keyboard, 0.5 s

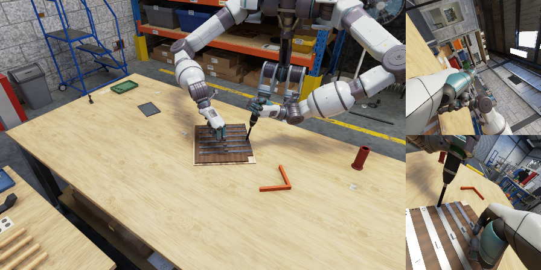R 47 784 1010, 0 100 -1, 54 -1 -84, 1, tips 24 43 133, 27 74 135, 8 54 93. L 180 596 1068, -81 -25 53, 53 4 84, 0, tips 71 -123 96, 31 -48 88, 7 -44 81. Base. Camera 844, -2 60 80, 100 3 0

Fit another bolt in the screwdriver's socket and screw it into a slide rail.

R> x1 L> d2 f2 w1 e2 index 0 1 -1
